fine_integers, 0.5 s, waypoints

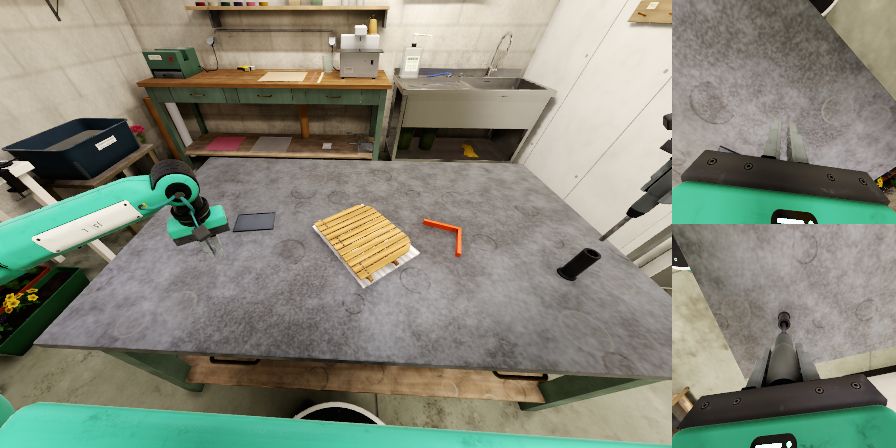R 573 -682 310, 0 0 -100, 100 -7 0, 34. L 486 329 152, 0 0 -100, -50 87 0, 9. Base. Camera 137 3 599, 72 4 -69, 5 -100 0
57322,-68212,31049,22998,21373,68,3434,48563,32887,15242,-8076,30353,43,933,0,0,0

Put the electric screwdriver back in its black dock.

56759,-70936,29872,22963,21342,8,2451,48560,32905,15239,-8079,30362,16,967,-1,-1,0
